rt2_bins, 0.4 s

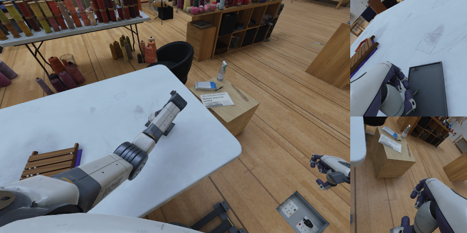R 421 -448 129, 0 0 -100, 100 0 0, 26, tips 16 18 107, 16 76 107, 6 44 75, -10 40 66, -21 39 59. L 592 218 22, -1 2 -100, 20 -98 -2, 0, tips 18 -38 104, 19 -56 106, 6 -43 71, -10 -41 63, -21 -39 57. Base. Head 12 49. Camera 126 16 684, 64 14 -76, 21 -98 0

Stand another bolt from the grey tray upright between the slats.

0 128 128 128 128 128 128 185 128 128 128 128 128 128 128 128 128 128 128 128 128 128 128 131 127 116 129 128 144 250 128 130 129 128 126 129 128 128 129 128 128 130 127 128 130 128 128 128 128 128
